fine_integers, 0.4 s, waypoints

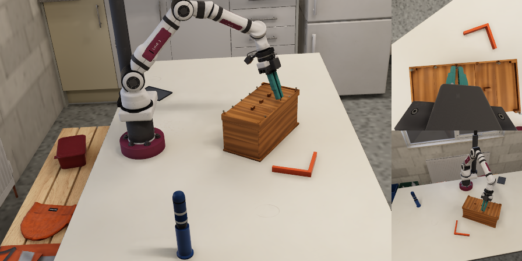R 517 33 181, 29 -25 -92, -67 -74 -1, 6. Camera 363 -1603 975, -8 87 -49, 100 5 -8
51698,3349,18087,27620,-10598,5518,599

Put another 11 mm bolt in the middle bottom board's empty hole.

52152,3148,17067,27517,-10609,5660,0
